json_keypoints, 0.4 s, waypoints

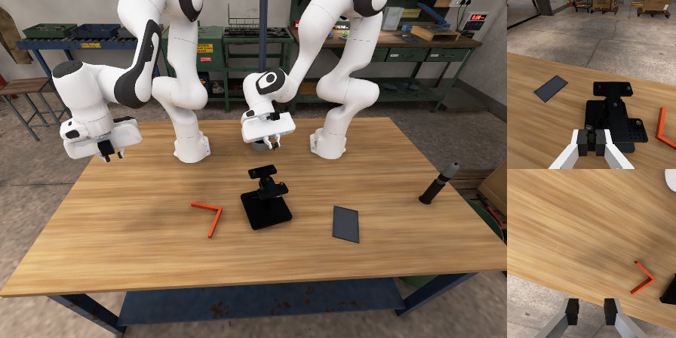R 399 -521 279, 0 -1 -100, -42 91 -1, 28. L 332 15 259, 82 26 -51, 30 -95 -2, 8. Camera 991 -105 770, -72 5 -69, 6 100 1
{"right": {"points": [398.8, -520.0, 399.4, 409.3, -542.9, 279.6, 389.0, -499.6, 279.1]}, "left": {"points": [233.2, -16.7, 320.5, 335.7, 1.5, 259.2, 327.3, 28.5, 259.7]}}

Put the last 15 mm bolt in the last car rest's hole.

{"right": {"points": [398.7, -520.2, 399.3, 409.4, -543.1, 279.5, 389.1, -499.7, 279.0]}, "left": {"points": [220.2, -32.6, 261.8, 332.4, -14.2, 221.1, 325.4, 10.6, 221.3]}}
